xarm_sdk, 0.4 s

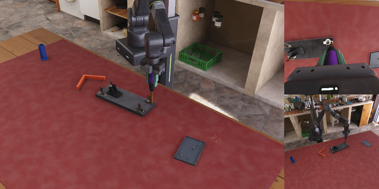R 283 543 148, 1 1 -100, -44 90 0, 30. Base. Camera 938 1596 971, -40 -70 -59, -87 50 0
arm.set_servo_cartesian([282.7, 543.2, 147.6, 179.7, 0.5, -154.0])
arm.set_gripper_position(232)
base.move(0.0, 0.0, 0.0)

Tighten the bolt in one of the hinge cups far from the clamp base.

arm.set_servo_cartesian([282.3, 543.2, 141.9, 179.8, 0.2, -154.1])
arm.set_gripper_position(3)
